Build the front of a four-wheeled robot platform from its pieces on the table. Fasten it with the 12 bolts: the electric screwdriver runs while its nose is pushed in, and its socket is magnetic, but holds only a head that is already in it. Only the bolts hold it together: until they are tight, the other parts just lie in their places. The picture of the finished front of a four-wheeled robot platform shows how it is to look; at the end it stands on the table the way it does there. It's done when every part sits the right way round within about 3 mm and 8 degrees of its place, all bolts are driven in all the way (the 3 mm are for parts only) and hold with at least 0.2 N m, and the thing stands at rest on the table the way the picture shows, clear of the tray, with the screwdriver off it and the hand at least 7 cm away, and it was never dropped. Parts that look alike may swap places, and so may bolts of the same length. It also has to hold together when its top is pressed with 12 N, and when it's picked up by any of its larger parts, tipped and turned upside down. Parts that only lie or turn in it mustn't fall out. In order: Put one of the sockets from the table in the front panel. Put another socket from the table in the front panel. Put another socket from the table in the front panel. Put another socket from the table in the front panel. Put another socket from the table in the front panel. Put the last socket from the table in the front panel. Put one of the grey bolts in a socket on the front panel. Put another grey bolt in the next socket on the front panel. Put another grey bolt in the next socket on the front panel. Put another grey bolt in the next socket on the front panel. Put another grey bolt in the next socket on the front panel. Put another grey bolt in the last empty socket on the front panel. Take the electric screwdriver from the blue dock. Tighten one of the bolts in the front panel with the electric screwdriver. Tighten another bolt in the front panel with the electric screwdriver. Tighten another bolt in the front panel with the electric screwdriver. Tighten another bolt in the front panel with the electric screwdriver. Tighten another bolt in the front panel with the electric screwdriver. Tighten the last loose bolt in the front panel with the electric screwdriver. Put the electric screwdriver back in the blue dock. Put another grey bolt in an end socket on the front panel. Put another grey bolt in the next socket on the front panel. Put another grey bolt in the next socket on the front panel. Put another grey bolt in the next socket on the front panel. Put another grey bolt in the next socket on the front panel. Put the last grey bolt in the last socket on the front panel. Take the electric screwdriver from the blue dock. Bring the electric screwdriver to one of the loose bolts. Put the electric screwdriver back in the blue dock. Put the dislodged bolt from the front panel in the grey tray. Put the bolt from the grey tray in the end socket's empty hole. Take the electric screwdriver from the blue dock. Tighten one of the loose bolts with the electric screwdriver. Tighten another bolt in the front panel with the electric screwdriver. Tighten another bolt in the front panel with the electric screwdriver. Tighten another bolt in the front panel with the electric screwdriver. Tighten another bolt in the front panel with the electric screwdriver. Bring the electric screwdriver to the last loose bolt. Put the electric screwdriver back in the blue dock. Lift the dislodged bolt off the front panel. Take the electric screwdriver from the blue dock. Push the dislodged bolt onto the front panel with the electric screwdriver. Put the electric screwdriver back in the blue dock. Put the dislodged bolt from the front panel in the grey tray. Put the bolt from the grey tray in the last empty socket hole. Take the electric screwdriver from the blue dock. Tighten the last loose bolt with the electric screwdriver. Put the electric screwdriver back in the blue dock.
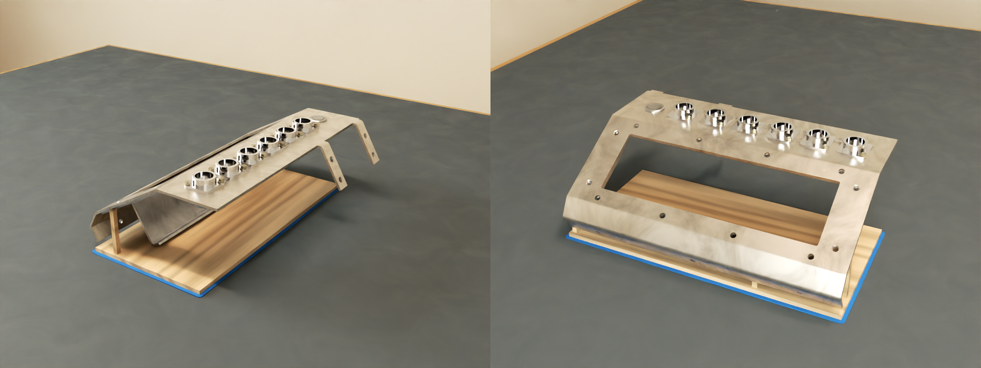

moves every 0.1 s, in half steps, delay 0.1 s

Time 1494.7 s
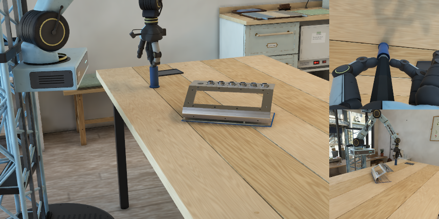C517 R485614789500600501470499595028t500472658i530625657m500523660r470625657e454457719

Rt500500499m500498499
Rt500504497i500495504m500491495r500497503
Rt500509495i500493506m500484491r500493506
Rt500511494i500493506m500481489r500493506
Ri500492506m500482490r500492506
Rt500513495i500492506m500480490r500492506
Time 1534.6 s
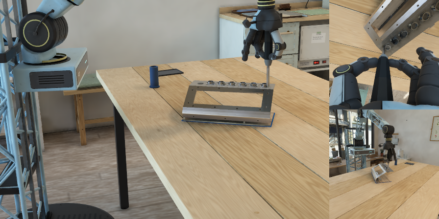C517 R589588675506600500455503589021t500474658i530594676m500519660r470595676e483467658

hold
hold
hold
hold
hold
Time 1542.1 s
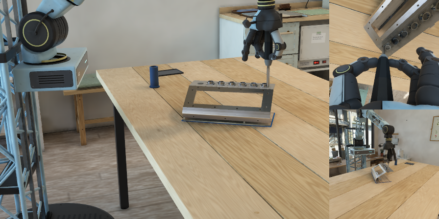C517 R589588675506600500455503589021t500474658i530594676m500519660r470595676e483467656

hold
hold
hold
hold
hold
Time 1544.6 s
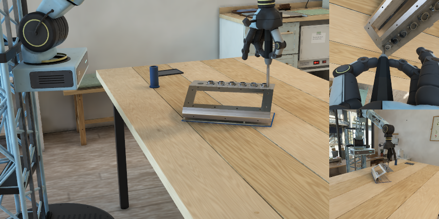C517 R589587675506600500455502589021t500474658i530594676m500519660r470595676e483467656

R504486501502500501500
R512488502
R517492501503500503500
R516496503
R512496502
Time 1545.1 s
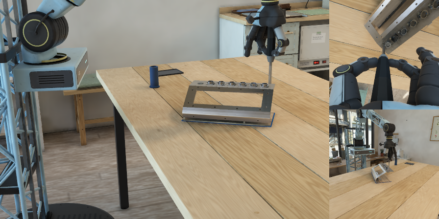C517 R592585675504600502455500589021t500474658i530594676m500519660r470595676e484468655

hold
R502498501
hold
hold
hold
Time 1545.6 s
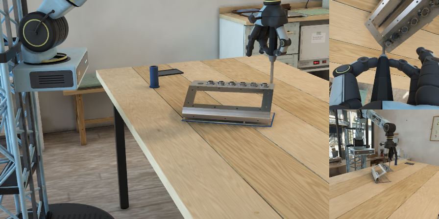C517 R593585676504600502455500589021t500474658i530594676m500519660r470595676e485470655

hold
hold
hold
hold
hold
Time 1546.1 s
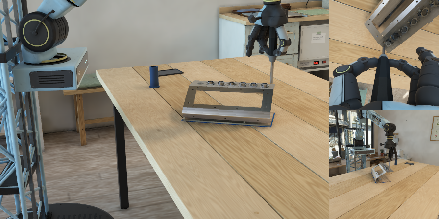C517 R593585676504600502455500589021t500474658i530594676m500519660r470595676e485469655

hold
hold
hold
hold
hold
hold
hold
hold
hold
hold
hold
hold
hold
hold
hold
hold
hold
hold
hold
hold
hold
hold
hold
hold
hold
hold
hold
hold
hold
hold
hold
hold
hold
hold
hold
hold
hold
hold
hold
hold
hold
hold
hold
hold
hold
hold
hold
hold
hold
hold
hold
hold
hold
hold
hold
Rt500513493
hold
hold
Rm500481490
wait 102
Rm500480489
hold
hold
hold
hold
hold
hold
hold
hold
hold
hold
hold
hold
hold
hold
hold
hold
hold
hold
hold
hold
hold
hold
hold
hold
hold
hold
hold
hold
hold
hold
hold
hold
hold
hold
hold
hold
hold
hold
hold
hold
hold
hold
hold
hold
hold
hold
hold
hold
hold
hold
hold
hold
hold
hold
hold
hold
hold
hold
hold
hold
hold
hold
hold
hold
hold
hold
hold
hold
hold
hold
hold
hold
hold
hold
hold
hold
hold
hold
hold
hold
hold
hold
hold
hold
hold
hold
hold
hold
hold
hold
hold
hold
hold
hold
R494498498
R487498497
R482498493
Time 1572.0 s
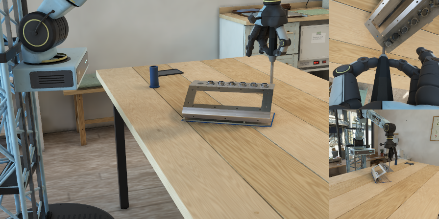C517 R593585676504600502455500589021t500474658i530594676m500519660r470595676e485469655

R480498493501500498500
R480498493
R480496493
R487498494
R493498496
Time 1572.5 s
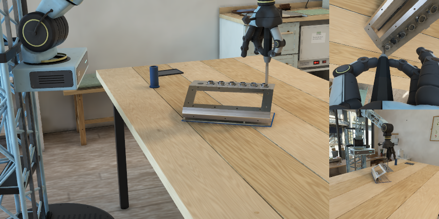C517 R588585674505600503455500589021t500474658i530594676m500519660r470595676e481466654

hold
hold
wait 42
R497500500
R496504502
R497506503
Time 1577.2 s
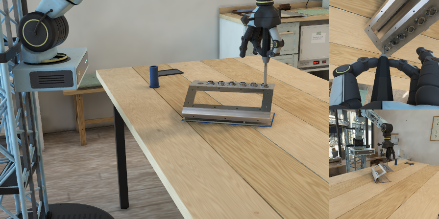C517 R587585674505600503455500589021t500474658i530594676m500519660r470595676e481465654

R499506502
R497504500
R498504499
R500502500
hold
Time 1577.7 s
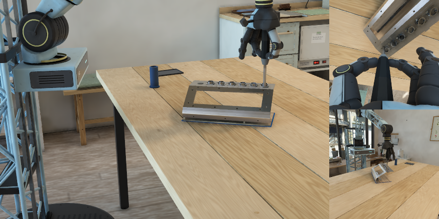C517 R586587674505600502455500589021t500474658i530594676m500519660r470595676e481465654

hold
R501498498
hold
R503498500
R503498500
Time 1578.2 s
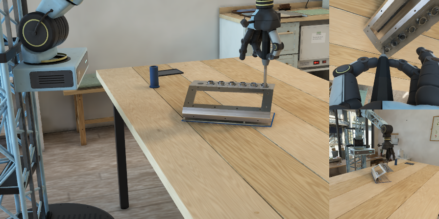C517 R587587674505600503455500589021t500474658i530594676m500519660r470595676e481466654

hold
R501500498
R501498498
R503498500
R503496500
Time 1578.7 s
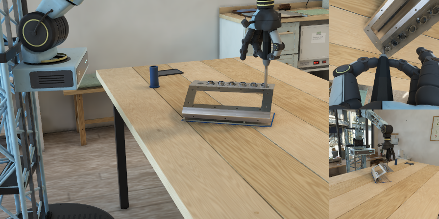C517 R588587674505600503455500589021t500474658i530594676m500519660r470595676e482466654

hold
R501498498
R503498500
R503498500
R501498498
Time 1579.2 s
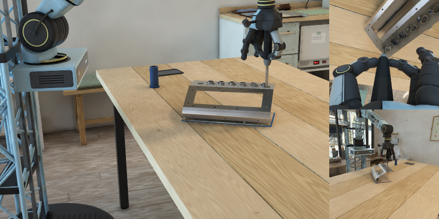C517 R588587674505600503455500589021t500474658i530594676m500519660r470595676e482467654

R503498497
hold
hold
hold
hold
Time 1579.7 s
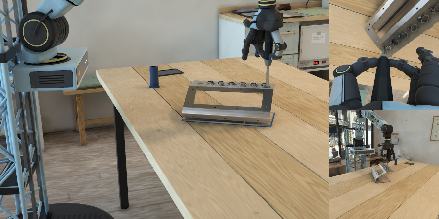C517 R589587673505600503455500589021t500474658i530594676m500519660r470595676e483467654

hold
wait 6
R497492500
R497486500
R502482501
R507482504
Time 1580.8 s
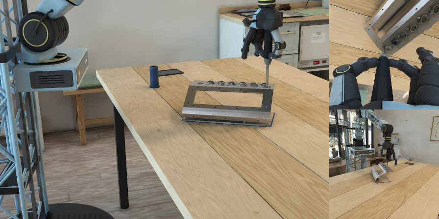C517 R588586673505600503455500589021t500474658i530594676m500519660r470595676e482466654

R516488506
R520494507
R520498507
R518498507
R513496506
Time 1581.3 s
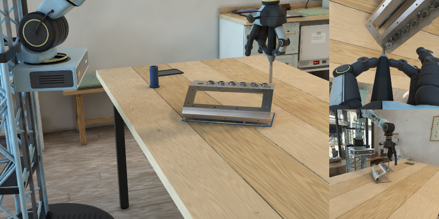C517 R593584675504600503455500589021t500474658i530594676m500519660r470595676e484469654

R509498505
hold
hold
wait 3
R500498500
hold
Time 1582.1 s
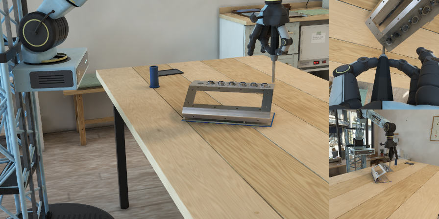C517 R595584676505600503455500589021t500474658i530594676m500519660r470595676e486470655

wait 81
R498498499
R494498498
R488498495
R482500493
R480500493
R480500493499500502500
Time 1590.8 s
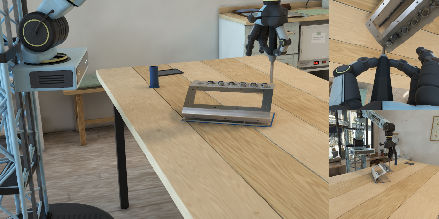C517 R593584675505600502455500589021t500474658i530594676m500519660r470595676e484469654

R482498493
R487500494
R493498496
R496498499
hold
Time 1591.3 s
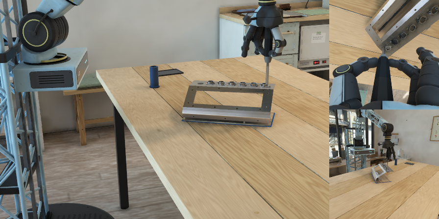C517 R589585673504600502455500589021t500474658i530594676m500519660r470595676e482466654

R500498500
hold
hold
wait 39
R499500502
R496504502501500498500
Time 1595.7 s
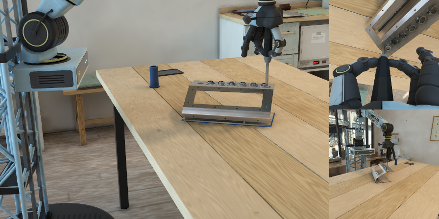C517 R588585673504600502455500589021t500474658i530594676m500519660r470595676e482466654

R496506502
R499506502
R502506501
R500504500
hold
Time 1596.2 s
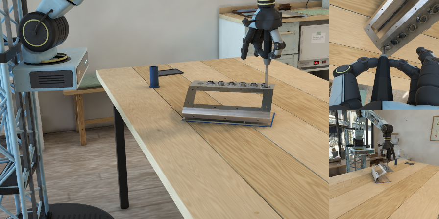C517 R588587674505600502455500589021t500474658i530594676m500519660r470595676e482466654

R500500500
R501500498
hold
R503496497
hold
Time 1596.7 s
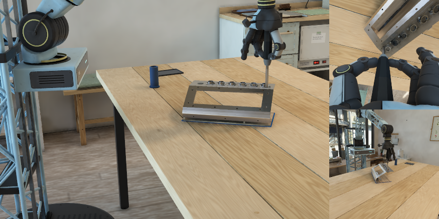C517 R588587673505600502455500589021t500474658i530594676m500519660r470595676e482467654

R503498500
hold
R501498498
R503498500
R503498500
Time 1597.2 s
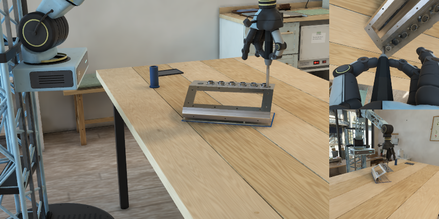C517 R589587673505600502455500589021t500474658i530594676m500519660r470595676e483467653

R503498500
R501498498498500499500
R501498498
hold
hold
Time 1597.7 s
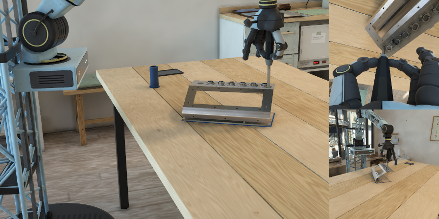C517 R590587673505600502455501589021t500474658i530594676m500519660r470595676e483467654

hold
hold
hold
hold
hold
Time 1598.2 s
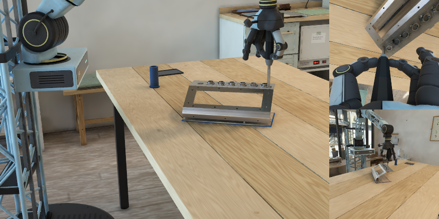C517 R590587673505600502455501589021t500474658i530594676m500519660r470595676e483467654

hold
hold
hold
R500494500
R499488502
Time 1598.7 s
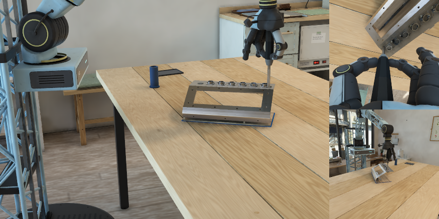C517 R590587673505600502455501589021t500474658i530594676m500519660r470595676e483467654

R502484501
R507482504
R518486507
R522492508
R521496510
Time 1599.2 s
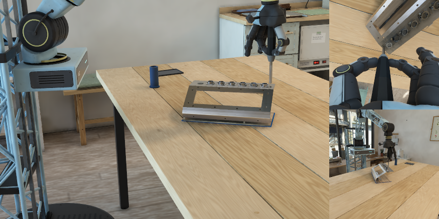C517 R592584674505600502455501589021t500474658i530594676m500519660r470595676e483468654

R515496507
R509498505
hold
hold
hold
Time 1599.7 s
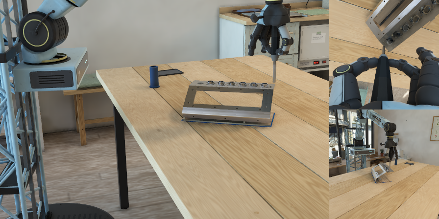C517 R595584675505600502455501589021t500474658i530594676m500519660r470595676e486470655

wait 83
R497490503
R492474509
R478460523
R453462547500498500500
R438474565500494500500
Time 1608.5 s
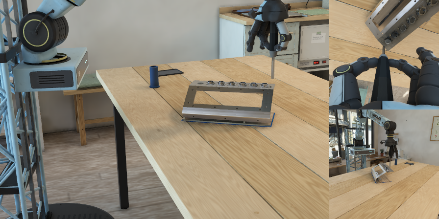C517 R593580678505600502455501589021t500474658i530594676m500519660r470595676e483467656

R430490572500490500500
R430502572502486501500
R428504573500484503500
R430502574499482502500
R430502572500480500500
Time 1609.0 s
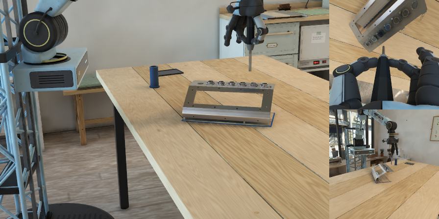C517 R575577696505600503446501584021t500474658i530594676m500519660r470595676e472457662

R430502572502478501500
R433500571502478501500
R434500573502476501500
R431500573500476503500
R430502572500474503500
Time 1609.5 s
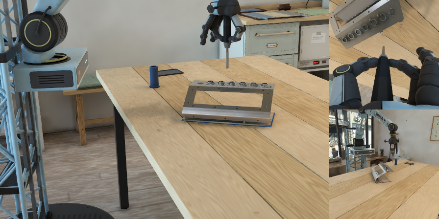C517 R556578716504600503430501571021t500474658i530594676m500519660r470595676e464450668

R430502572502474501500
R428504573502476501500
R430504572500476500500
R430504572500476500500
R428506570500476503500
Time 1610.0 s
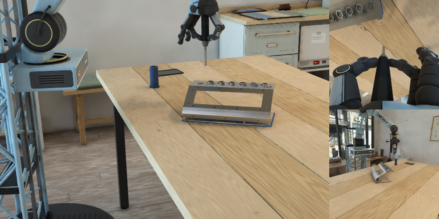C517 R537580736503600504415500553021t500474658i530594676m500519660r470595676e458447673

R428506570500476503500
R433504571502478501500
R431502576502480501500
R431500573500482500500
R428500573500484500500
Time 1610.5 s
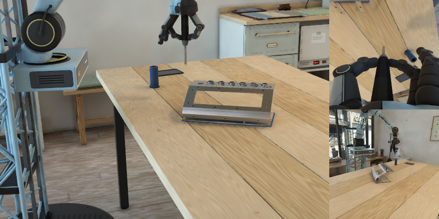C517 R518582755501600505406500534021t500474658i530594676m500519660r470595676e455446680

R427502572502486501500
R428504573502488501500
R428504573
R428502573
R432504568e487504544
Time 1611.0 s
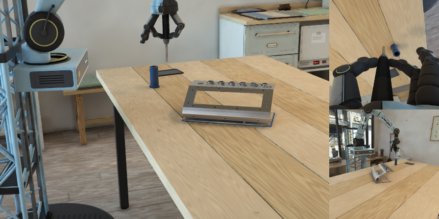C517 R498583775501600505403500523021t500474658i530594676m500519660r470595676e452446689

R443506559
R460508542
R477508525
hold
hold
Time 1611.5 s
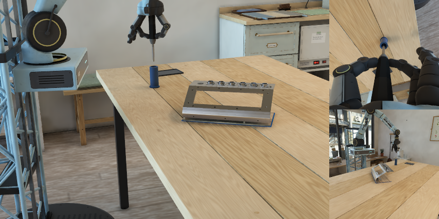C517 R485585788501600505403500523021t500474658i530594676m500519660r470595676e450447698

R500498497
hold
hold
hold
hold
hold
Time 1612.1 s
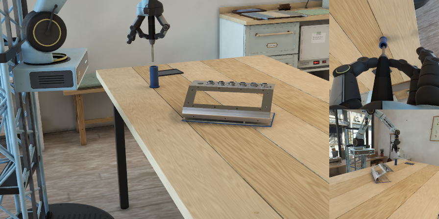C517 R485585789501600505403499523021t500474658i530594676m500519660r470595676e451447698

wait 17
R500498500
R503504500
R504512498
R504520498
R501526498
R500536500
R500546500
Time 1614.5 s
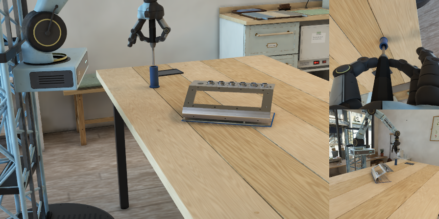C517 R485590789501600505403499523021t500474658i530594676m500519660r470595676e453449700

R500550500
R498550499
R500548497
R503542500
R502532501
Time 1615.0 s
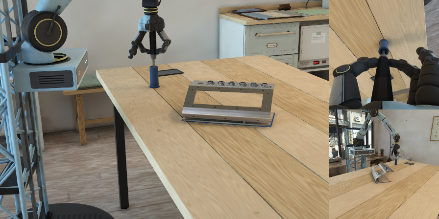C517 R485604788500600505403499523021t500474658i530594676m500519660r470595676e459454705

R500522500
R498510499
hold
hold
hold
hold
